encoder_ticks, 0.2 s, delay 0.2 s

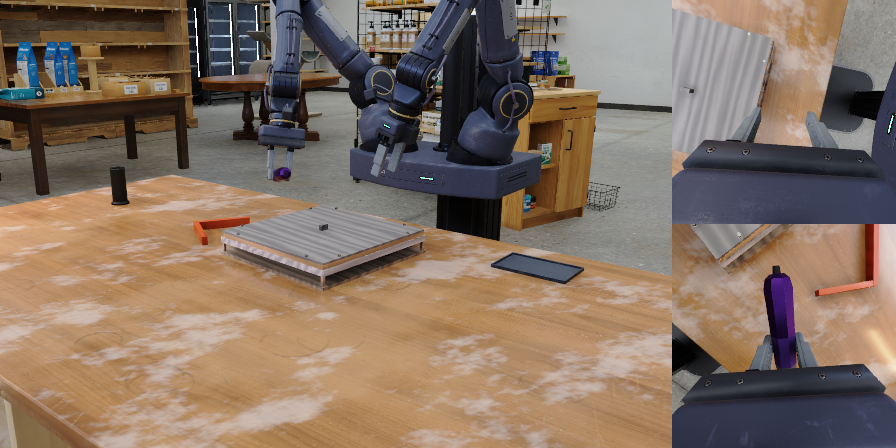R joints 23 29 21 122 -59 26 -11, 433 -212 100, 25 12 -96, 81 -57 14, 31. L joints -39 29 -31 120 22 33 89, 386 79 149, 6 -30 -95, -99 -12 -2, 64. Torso joints 505. Base. Camera 1568 932 431, -74 -62 -27, -64 76 0
2307,2382,2292,3432,1378,2341,1923,31,1604,2383,1692,3419,2302,2423,3058,64,505,0,0,2048

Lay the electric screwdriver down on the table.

2270,2514,2297,3321,1408,2539,1869,0,1605,2383,1693,3419,2303,2422,3057,64,505,0,0,2048
